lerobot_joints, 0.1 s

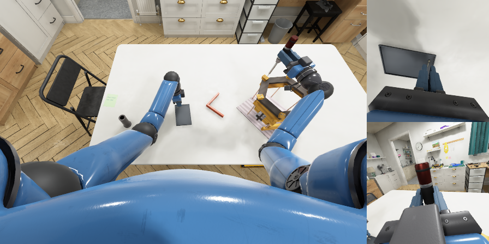R joints 40 25 87 79 -63 -65, 665 -458 361, 94 35 2, 35 -94 0, 30. L joints -17 32 59 7 -88 -68, 599 27 44, 0 -14 -99, 100 9 -1, 8. Torso joints 681. Base. Head 0 64. Camera 93 0 826, 44 0 -90, 0 -100 0
{"right_j1.pos": 40.4, "right_j2.pos": 25.0, "right_j3.pos": 87.2, "right_j4.pos": 79.2, "right_j5.pos": -63.0, "right_j6.pos": -65.1, "right_grip.pos": 31, "left_j1.pos": -17.0, "left_j2.pos": 31.8, "left_j3.pos": 59.4, "left_j4.pos": 7.4, "left_j5.pos": -88.4, "left_j6.pos": -67.9, "left_grip.pos": 9, "t1.pos": 681.2, "forward.pos": 0.0, "left.pos": 0.0, "turn_left.pos": 0.0, "pan.pos": 0.1, "tilt.pos": 64.1}

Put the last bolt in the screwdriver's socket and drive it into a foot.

{"right_j1.pos": 40.4, "right_j2.pos": 24.8, "right_j3.pos": 87.4, "right_j4.pos": 79.3, "right_j5.pos": -63.0, "right_j6.pos": -65.2, "right_grip.pos": 0, "left_j1.pos": -17.0, "left_j2.pos": 32.0, "left_j3.pos": 56.6, "left_j4.pos": 7.5, "left_j5.pos": -85.8, "left_j6.pos": -68.3, "left_grip.pos": 10, "t1.pos": 681.3, "forward.pos": 0.0, "left.pos": 0.1, "turn_left.pos": 0.0, "pan.pos": 0.2, "tilt.pos": 64.1}
